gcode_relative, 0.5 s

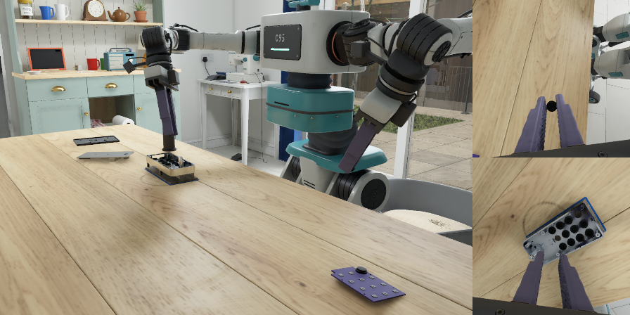R 491 4 879, -2 35 -94, -60 -75 -27, 25. L 306 507 894, 3 -52 -86, -87 -44 23, 17. Base. Camera 849 1120 1112, -43 -86 -26, -89 45 0

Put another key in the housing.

T1 G91 G1 X-17.8 Y9.1 Z53.5 A17.5 B2.1 C-1.3 S24.6
T2 G91 G1 X36.2 Y-97.3 Z61.1 A-17.6 B3.3 C2.8 S11.0
